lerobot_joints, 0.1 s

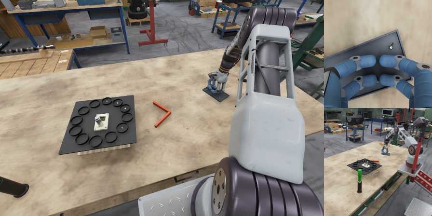R joints 33 64 67 8 54 -41, 873 -355 6, 0 14 -99, 100 4 0, 5, tips 19 -10 131, 18 10 130, -18 10 131, -18 -10 131. Torso joints 405. Base. Head -16 48. Camera 289 168 614, 64 -18 -74, -27 -96 0
{"j1.pos": 33.5, "j2.pos": 64.2, "j3.pos": 67.1, "j4.pos": 8.2, "j5.pos": 53.6, "j6.pos": -40.9, "grip.pos": 4, "thumb_x.pos": 18.9, "thumb_y.pos": -10.2, "thumb_z.pos": 130.9, "index_x.pos": 18.4, "index_y.pos": 10.3, "index_z.pos": 130.4, "middle_x.pos": -18.4, "middle_y.pos": 10.0, "middle_z.pos": 130.7, "ring_x.pos": -18.4, "ring_y.pos": -10.1, "ring_z.pos": 130.6, "t1.pos": 405.0, "forward.pos": 0.0, "left.pos": 0.0, "turn_left.pos": 0.0, "pan.pos": -15.9, "tilt.pos": 48.0}

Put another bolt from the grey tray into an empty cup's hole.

{"j1.pos": 33.5, "j2.pos": 64.3, "j3.pos": 67.1, "j4.pos": 8.2, "j5.pos": 53.6, "j6.pos": -41.0, "grip.pos": 1, "thumb_x.pos": 18.9, "thumb_y.pos": -7.2, "thumb_z.pos": 130.9, "index_x.pos": 18.4, "index_y.pos": 7.3, "index_z.pos": 130.4, "middle_x.pos": -18.4, "middle_y.pos": 6.0, "middle_z.pos": 130.7, "ring_x.pos": -18.4, "ring_y.pos": -6.1, "ring_z.pos": 130.6, "t1.pos": 405.0, "forward.pos": 0.0, "left.pos": 0.0, "turn_left.pos": 0.0, "pan.pos": -15.8, "tilt.pos": 48.0}
